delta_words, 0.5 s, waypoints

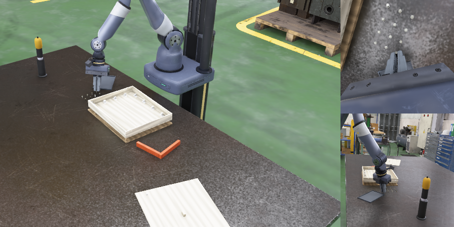R -313 1043 1847, -3 96 -29, -99 0 12, 6. Base. Camera 1062, 3 54 84, 100 -5 0

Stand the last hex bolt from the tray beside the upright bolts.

R right 1 down 2 tipaway 0 open 10 B500500500
